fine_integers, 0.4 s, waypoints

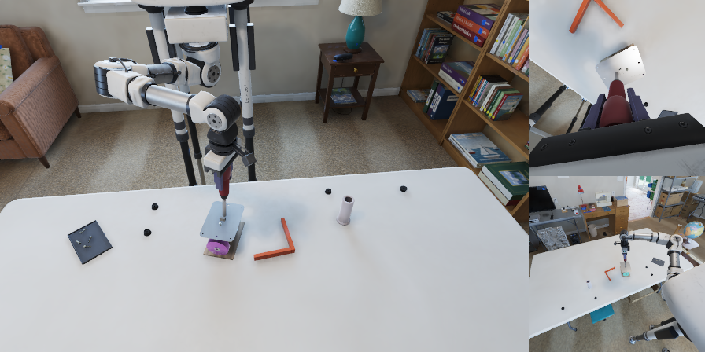R 714 66 261, -6 -9 -99, 87 -50 -1, 37. Base. Camera 1331 127 851, -72 6 -69, 9 100 -1
71417,6591,26103,26769,15501,-1522,3667,0,0,0

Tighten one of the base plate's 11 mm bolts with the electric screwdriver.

71384,6565,25820,26752,15486,-1570,41,1,19,0
